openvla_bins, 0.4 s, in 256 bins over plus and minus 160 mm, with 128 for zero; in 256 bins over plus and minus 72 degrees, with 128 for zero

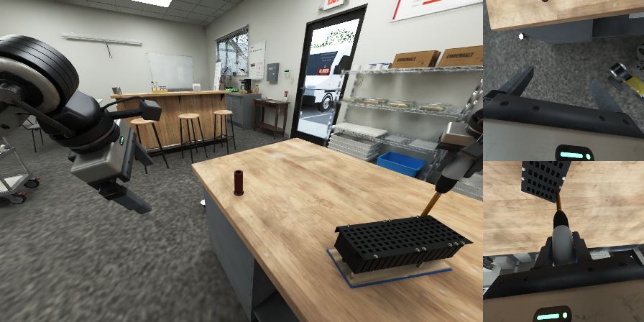R 548 21 414, 30 67 67, -70 -32 63, 34. L -197 42 329, 10 62 77, 31 72 -62, 108. Base. Camera 476, 0 -89 -45

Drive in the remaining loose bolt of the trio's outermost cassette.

128 128 128 128 128 128 57 128 128 128 128 128 128 250 128 128 128
